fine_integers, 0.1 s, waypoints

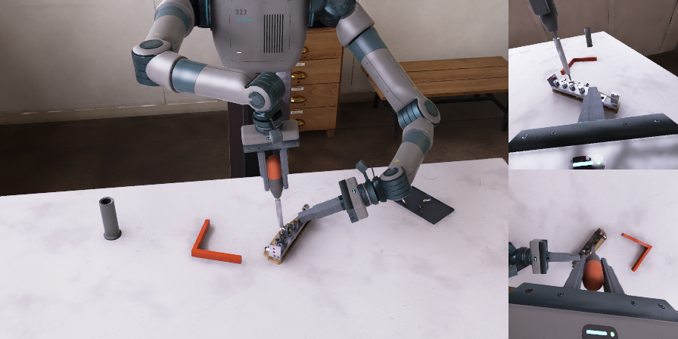R 695 28 202, -4 11 -99, 3 -99 -11, 35. L 630 109 42, 3 -92 -39, -100 -3 0, 0. Base. Camera 1829 -33 1032, -82 1 -57, 1 100 -1
69532,2845,20227,-30312,-430,624,3484,62959,10872,4160,15232,-14842,10119,0,0,0,0

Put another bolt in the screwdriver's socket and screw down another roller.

69359,5048,20427,-31286,-421,523,2526,62758,10882,3760,15308,-14879,10019,0,-67,42,-1
